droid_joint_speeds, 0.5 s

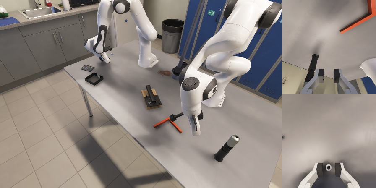R joints -16 29 -23 133 -3 58 -18, 317 -629 36, -61 21 -76, 34 94 -1, 24. L joints -30 1 26 140 -15 51 -39, 501 420 189, -19 19 -96, -71 -71 0, 19. Camera 1023 556 841, -51 -51 -69, -72 69 2

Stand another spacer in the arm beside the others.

[-0.01, 0.04, 0.01, -0.01, 0.01, -0.04, 0.00, 0.70, 0.00, 0.00, 0.00, 0.00, 0.00, 0.00, 0.00, 0.76]
